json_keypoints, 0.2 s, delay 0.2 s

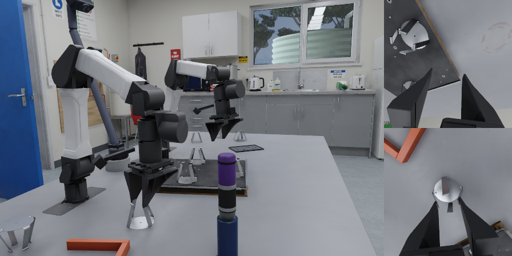R 318 -372 60, -1 0 -100, -93 37 1, 43. L 384 137 118, 12 -6 -99, 47 88 1, 60. Camera 672 -941 344, -34 93 -16, 94 34 -3
{"right": {"points": [319.4, -372.4, 180.2, 347.5, -383.6, 59.9, 289.4, -360.2, 60.5]}, "left": {"points": [369.7, 143.5, 237.1, 402.9, 171.9, 118.4, 365.5, 101.7, 117.8]}}

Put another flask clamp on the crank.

{"right": {"points": [321.8, -372.7, 200.0, 348.6, -382.4, 80.5, 299.8, -362.8, 79.5]}, "left": {"points": [416.1, 220.2, 234.8, 447.4, 249.1, 115.8, 415.3, 176.5, 116.2]}}
